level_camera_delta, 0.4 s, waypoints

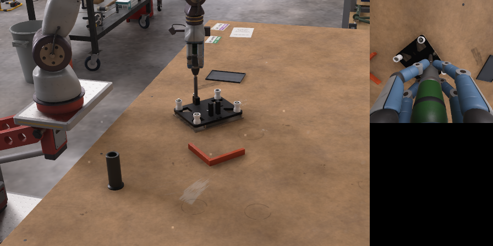R 11 740 1858, 0 100 0, 8 0 100, 5, tips 21 -11 145, 18 10 145, -18 4 145, -18 -7 146. Base. Camera 928, -2 46 89, 100 4 0

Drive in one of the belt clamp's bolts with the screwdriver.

R500503500500500500495t498521488i500467478m500469477r500532478 B500500500
